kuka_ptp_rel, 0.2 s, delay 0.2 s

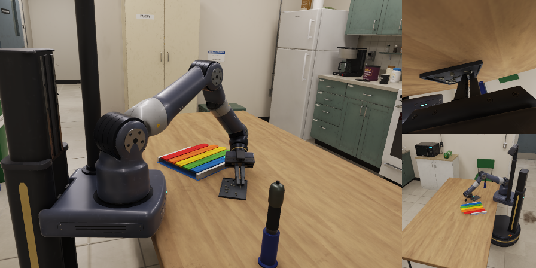R joints -47 72 60 -31 91 -28, 441 236 18, -4 -79 -61, 100 -5 0, 6. Torso joints 472. Base. Camera 234 -770 522, 5 95 -30, 100 -4 4

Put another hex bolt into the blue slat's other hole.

PTP_REL {A1 -0.07, A2 -0.94, A3 0.32, A4 0.04, A5 0.56, A6 -0.28}
GRIP(0.0)
